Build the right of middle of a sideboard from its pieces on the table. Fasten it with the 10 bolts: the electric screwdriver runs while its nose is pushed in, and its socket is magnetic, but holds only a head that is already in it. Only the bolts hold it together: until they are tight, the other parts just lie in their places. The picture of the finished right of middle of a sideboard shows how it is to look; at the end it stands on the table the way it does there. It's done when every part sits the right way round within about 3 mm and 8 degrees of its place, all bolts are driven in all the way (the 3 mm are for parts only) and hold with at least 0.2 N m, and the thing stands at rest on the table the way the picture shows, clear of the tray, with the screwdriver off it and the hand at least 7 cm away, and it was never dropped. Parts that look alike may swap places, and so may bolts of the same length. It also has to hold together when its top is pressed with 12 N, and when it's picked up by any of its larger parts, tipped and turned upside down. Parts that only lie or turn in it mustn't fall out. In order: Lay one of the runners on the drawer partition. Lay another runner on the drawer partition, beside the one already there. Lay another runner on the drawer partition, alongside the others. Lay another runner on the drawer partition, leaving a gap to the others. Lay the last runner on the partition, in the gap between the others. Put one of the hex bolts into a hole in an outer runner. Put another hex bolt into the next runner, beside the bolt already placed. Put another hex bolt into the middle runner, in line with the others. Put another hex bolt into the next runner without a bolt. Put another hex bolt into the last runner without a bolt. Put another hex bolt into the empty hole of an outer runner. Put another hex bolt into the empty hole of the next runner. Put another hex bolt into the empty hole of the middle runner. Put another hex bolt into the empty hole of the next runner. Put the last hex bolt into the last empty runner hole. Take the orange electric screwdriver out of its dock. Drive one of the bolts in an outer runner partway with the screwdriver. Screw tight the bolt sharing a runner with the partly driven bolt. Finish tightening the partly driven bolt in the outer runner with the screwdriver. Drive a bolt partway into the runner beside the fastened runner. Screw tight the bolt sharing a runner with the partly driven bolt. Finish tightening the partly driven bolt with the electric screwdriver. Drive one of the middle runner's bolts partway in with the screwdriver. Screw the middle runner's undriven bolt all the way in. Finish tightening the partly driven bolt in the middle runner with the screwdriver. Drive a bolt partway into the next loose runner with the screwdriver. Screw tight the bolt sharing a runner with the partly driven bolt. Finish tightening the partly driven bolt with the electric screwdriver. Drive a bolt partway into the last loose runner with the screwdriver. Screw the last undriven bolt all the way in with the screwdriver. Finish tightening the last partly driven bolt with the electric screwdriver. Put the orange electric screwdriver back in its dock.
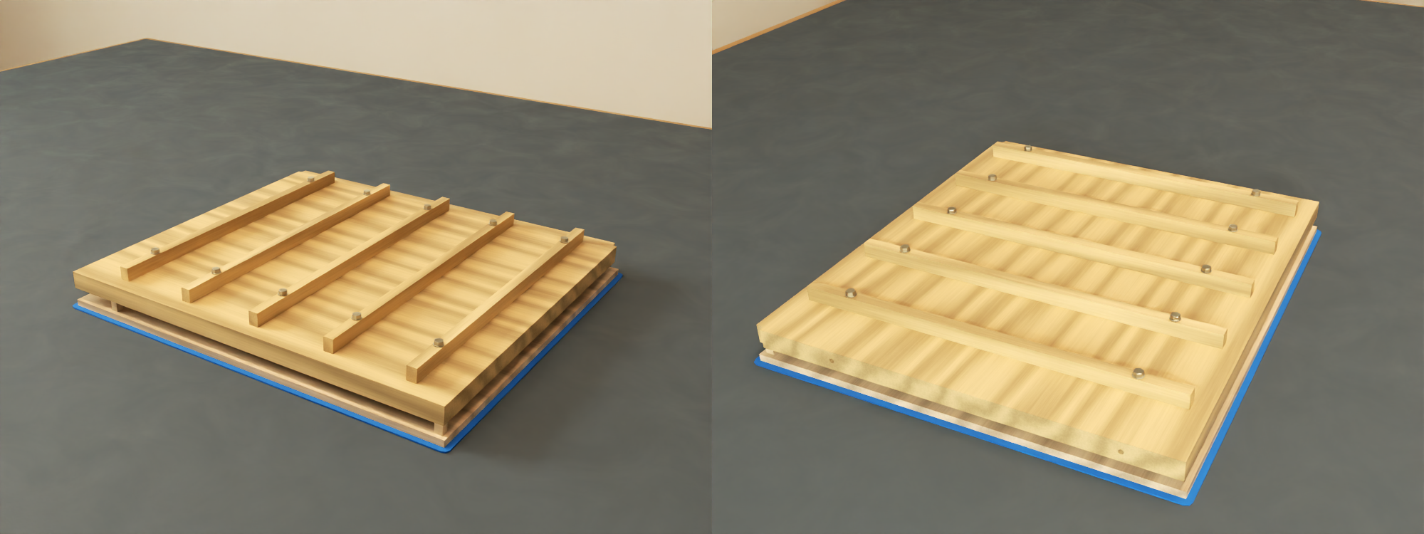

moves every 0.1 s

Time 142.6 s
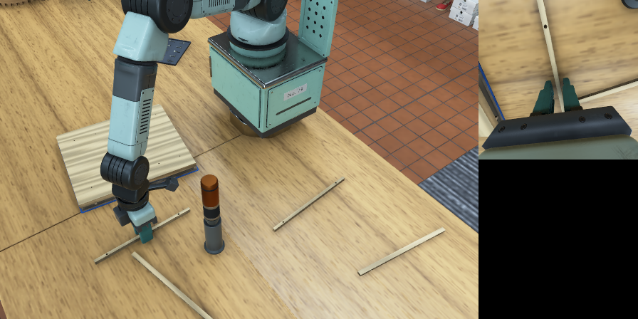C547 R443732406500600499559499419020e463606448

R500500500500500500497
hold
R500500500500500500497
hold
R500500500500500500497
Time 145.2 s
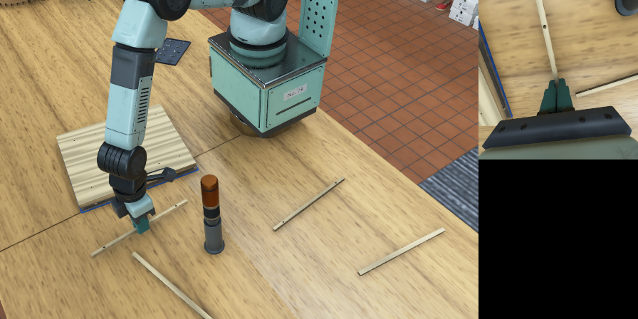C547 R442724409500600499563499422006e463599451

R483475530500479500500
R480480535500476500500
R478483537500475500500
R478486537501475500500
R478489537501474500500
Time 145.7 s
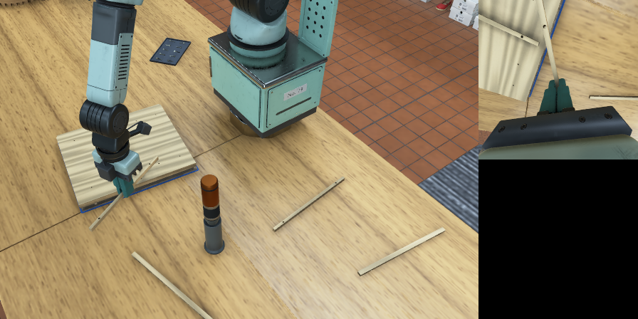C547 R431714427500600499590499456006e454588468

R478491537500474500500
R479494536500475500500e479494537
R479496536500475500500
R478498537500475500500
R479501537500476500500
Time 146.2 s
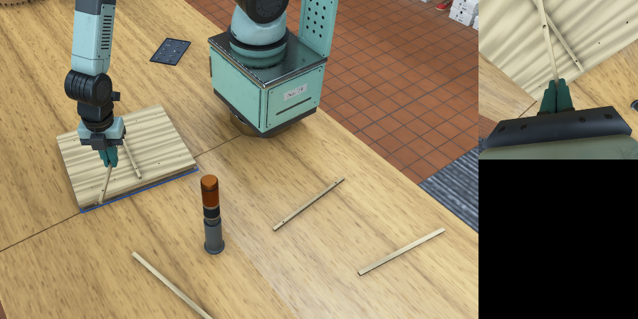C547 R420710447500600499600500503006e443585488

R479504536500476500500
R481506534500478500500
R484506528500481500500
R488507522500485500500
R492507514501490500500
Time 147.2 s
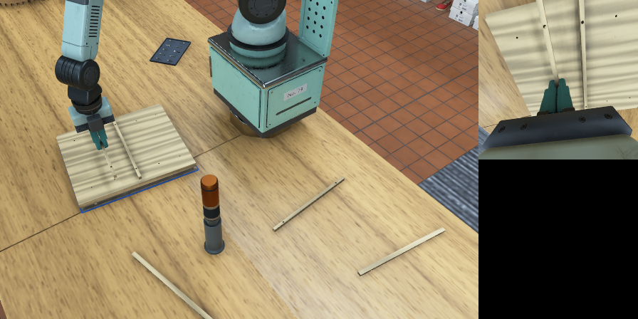C547 R409716466501600500589499545006e435590504

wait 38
R500501500
R500509499
R500517499
R500519500
R500516500
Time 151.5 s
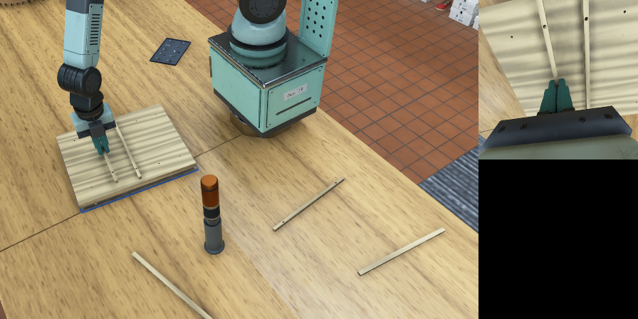C547 R409722466501600500589499545006e433594502

R500510500
R500505500
R500502500
R500503500
hold
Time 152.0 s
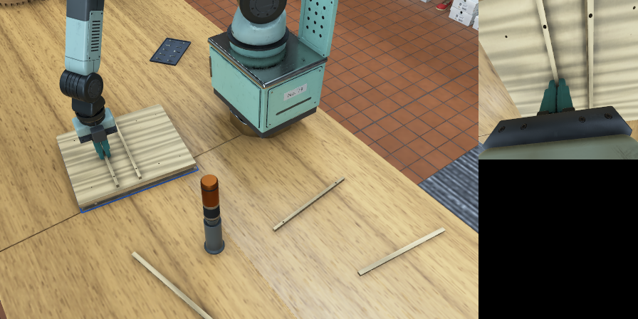C547 R409725466501600500589499545006e432596500

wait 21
R500501500499500500508
hold
hold
hold
hold
hold
hold
hold
hold
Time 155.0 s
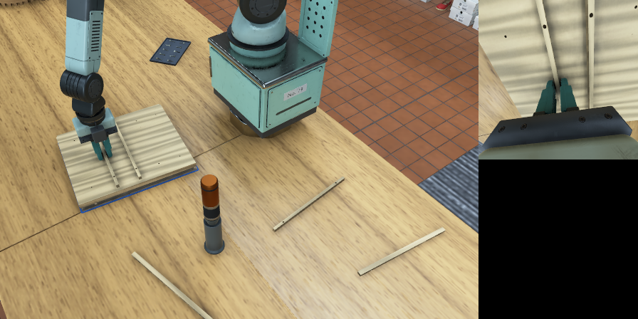C547 R409725466501600499589499545014e432596501

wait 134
R500497499
R501489498500499500500
R504481492
R509480479500497500500
R514484466501495500510
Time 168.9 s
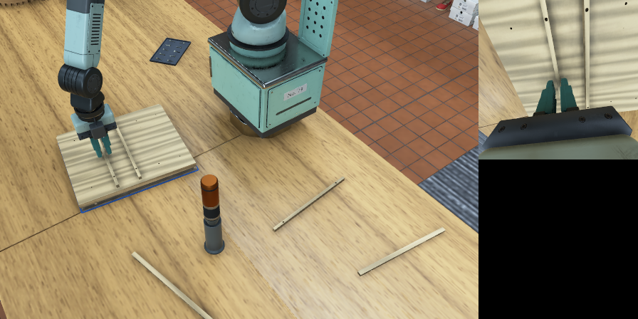C547 R411719462501600499588499547014e434592500

R518487457501493500500
R521490455500493500500
R522493453500493500500
R522496453500493500500
R522498453500493500500
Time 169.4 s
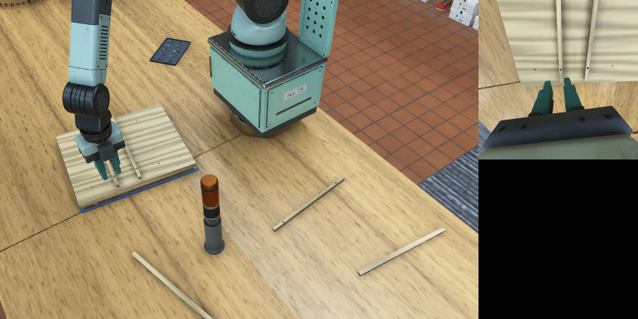C547 R422714437501600500581499558024e440591485

R520500456500494500500
R520503453499493500500
R520507452499493500500
R519509453500493500500
R519510454500493500500
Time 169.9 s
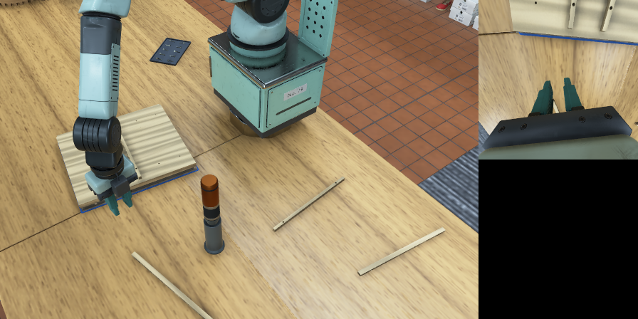C547 R432716412501600500574499568024e445600469

R519511454500494500500
R518512458500494500500
R516513465499495500500
R512512475499496501500
R508512485
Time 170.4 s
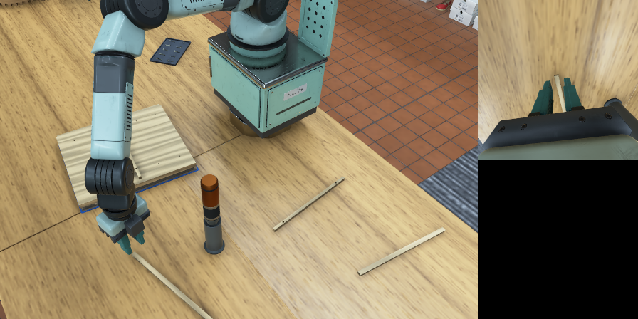C547 R441722392501600500566499575024e451613455

R505511493500499500500
R502508498
R501504499
hold
R500500500
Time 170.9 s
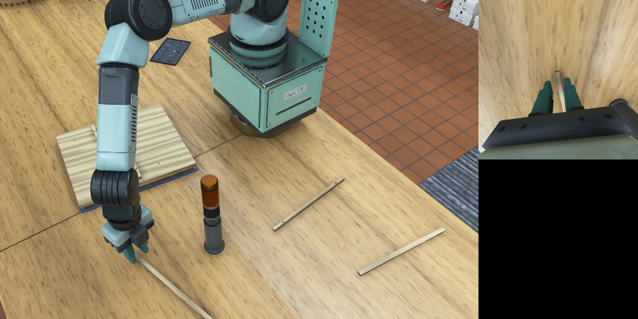C547 R442726390501600500566499575024e452616453

hold
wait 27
R500501500
R500503500e497504501
R500504500
R500505500
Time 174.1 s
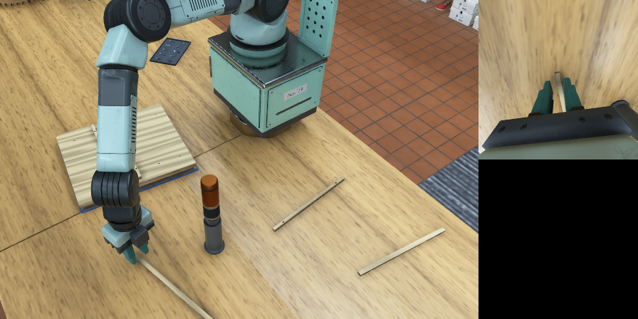C547 R442727390501600500566499575024e451617453

R500506500
R500506500
R500506500
R501505500
R501505500
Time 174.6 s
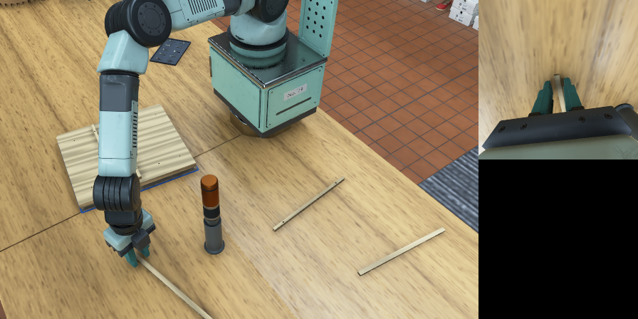C547 R442730390501600500566499575024e451619452

R500505500
R500505500
R500503500
hold
R500500500500500500476
R500500500
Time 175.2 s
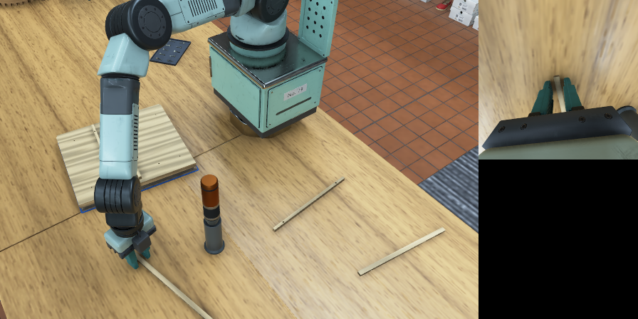C547 R442732390501600500566499575024e451621452

hold
hold
hold
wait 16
R500494501
R499484502499500500500
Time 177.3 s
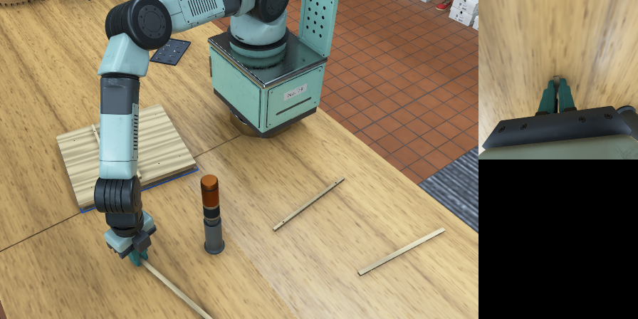C547 R442731390501600500566499575010e451620452

R493478510496501501500
R485478522492503501500
R479481533489504501500
R475484540487504501500
R473487543486505502500
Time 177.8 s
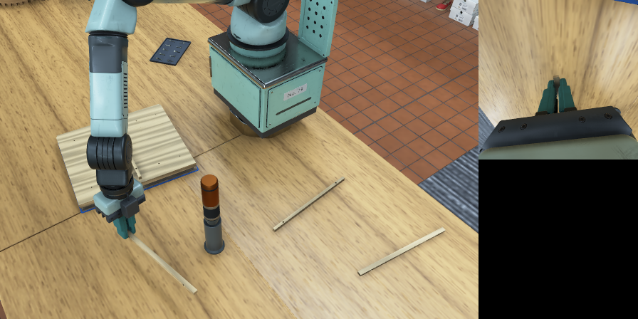C547 R434720403498599484569513571010e445602467

R474490542487505504500
R473492543487505507500
R472494545487505508500
R472493544487505508500
R470492543488506510500
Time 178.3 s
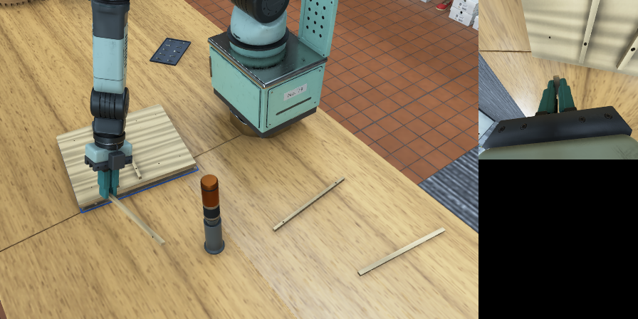C547 R419716427484591461572537558010e450587472

R470492542489506511500
R470493544489506512500
R470496545490506513500
R470499546491507514500
R469500547492507514500
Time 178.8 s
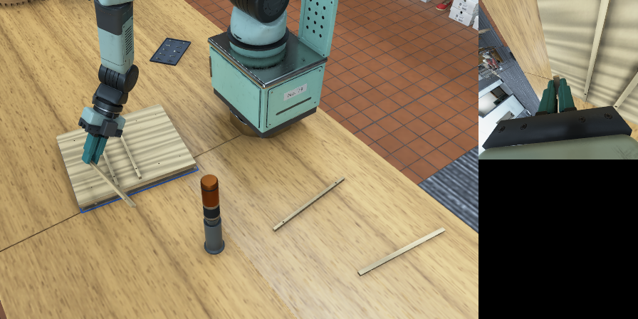C547 R404713451460576449567563540010e448590472

R469501548493507515500
R469502548494508515500
R470504547494508515500
R471506546496508514500
R471507547498508514500
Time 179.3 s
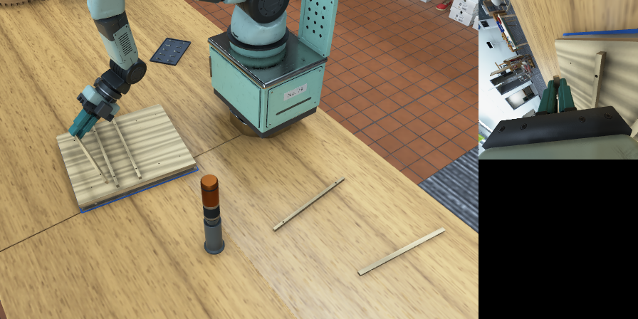C547 R387715477435556449551582525010e435605482

R472507545499509513500
R475507540500508512500
R481511531500506509500
R489516520500504506500
R496516509500502503500
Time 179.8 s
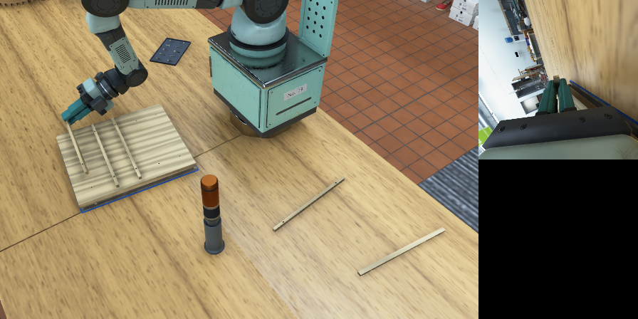C547 R376720496420542458537591519010e426620491

R499513504
R500507501
R501503500
hold
R501501500501500500500
hold
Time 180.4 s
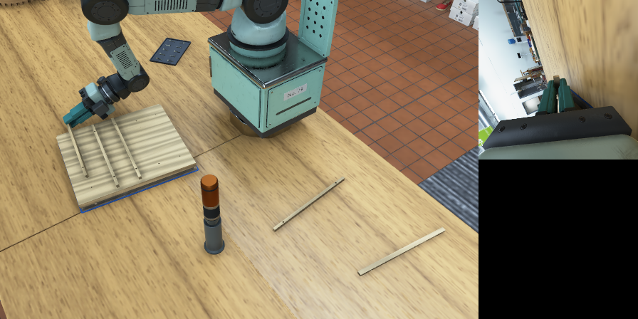C547 R376724497419541459536591518010e425624491

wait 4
R500502500501500500515
R500502500501500500512
hold
hold
R500500499
hold
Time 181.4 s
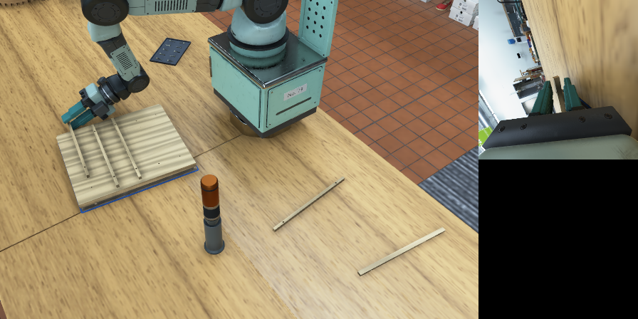C547 R376724497419541459536591519022e425625491

hold
hold
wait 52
R504496503
R511490506
R511485504504502497500
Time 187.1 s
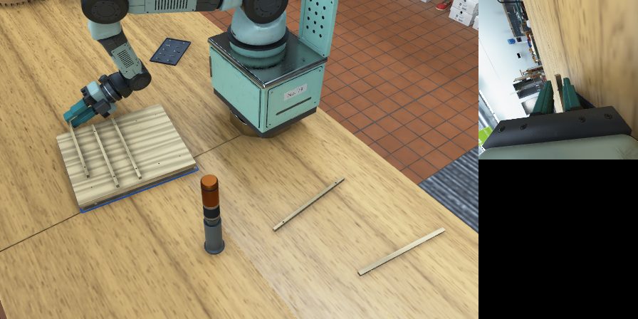C547 R378722498419541459537591519022e426623491

R505483498510504493505
R502484492516506489500
R502488490520507487500
R504490488521508485500
R505490486521508483497
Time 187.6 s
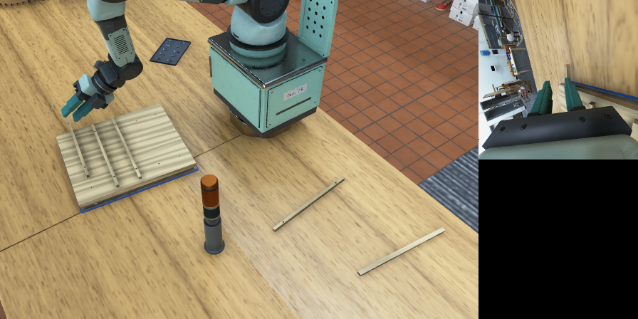C547 R380715495426565482556574538027e439602476

R506491483519507480500
R507493481517506478507
R509497479513504475500
R509500477508503473500
R508502478503502473500
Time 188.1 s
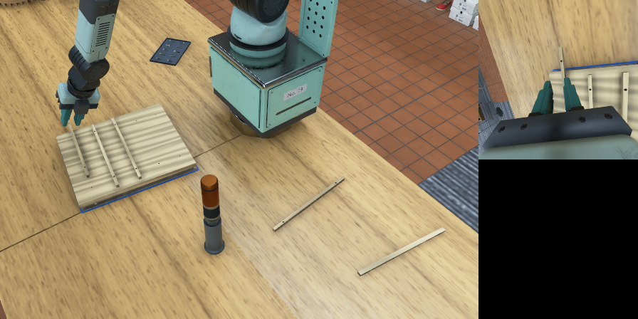C547 R384713484460591508582532546024e448588475

R508503479498501474500
R507504482495500477500e473508545
R506505484494499480500
R505508488494499485500
R503511493496500491500
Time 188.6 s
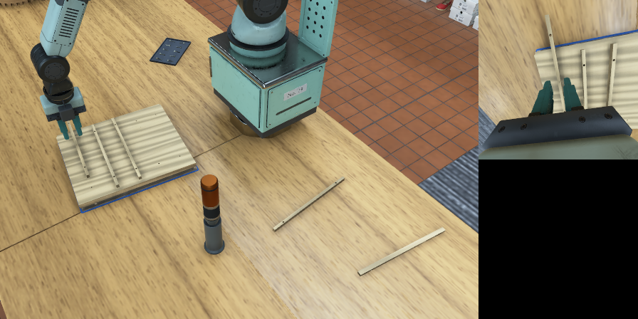C547 R388715475497600502589502546024e436592495

R501511496497501496500
R500507498
R500504500500500500500
hold
hold
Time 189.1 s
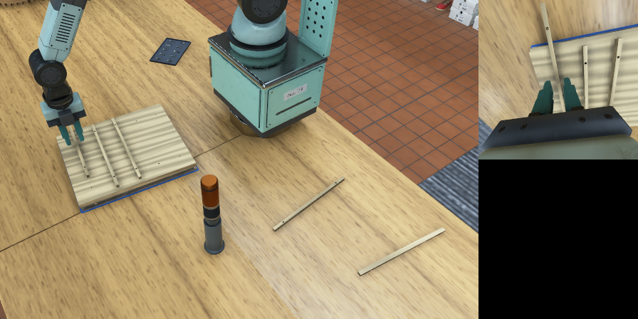C547 R389719474501600500589499545024e433595496

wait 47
R500501500
R500503500
R500505500
R500505500
R500504500
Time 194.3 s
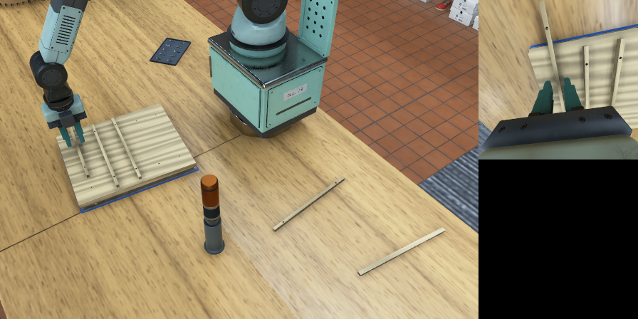C547 R389720474501600500589499545024e433596496

R500504500
R500504501
R500505501
R500505501500501500500
R500505500
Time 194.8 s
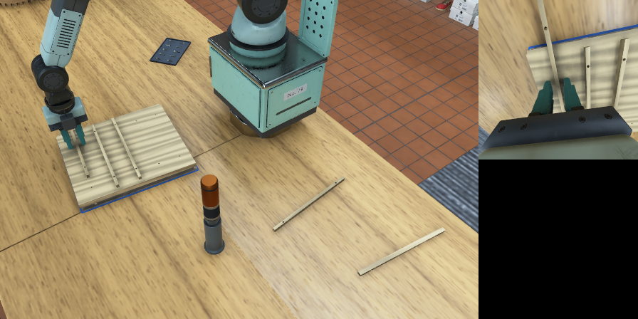C547 R389723475501600500589499545024e432598496

R500504499
R500504499
R500503500
hold
R500501500
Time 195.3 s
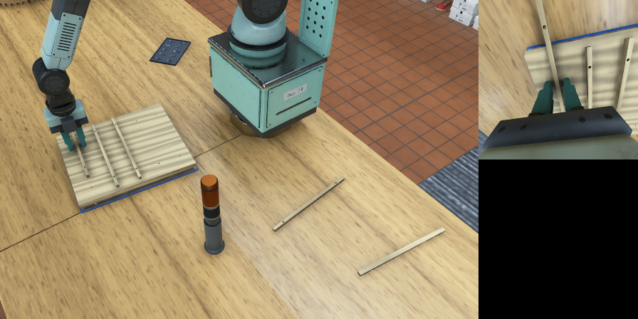C547 R389725474501600500590499544024e432599495

R500500500500500500497
R499500500
hold
R500501500500500500497
hold
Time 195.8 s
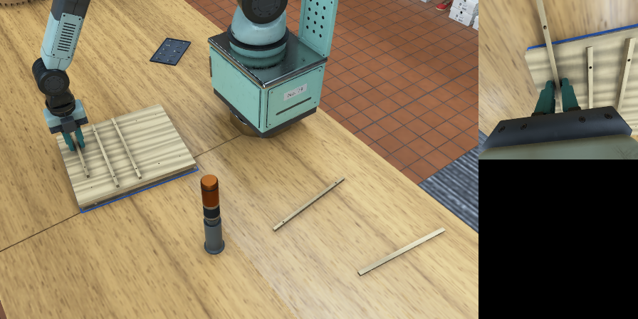C547 R388725474501600500590499544018e432600495

R500500500500500500497
hold
R500500500500500500497
hold
R500500500500500500497
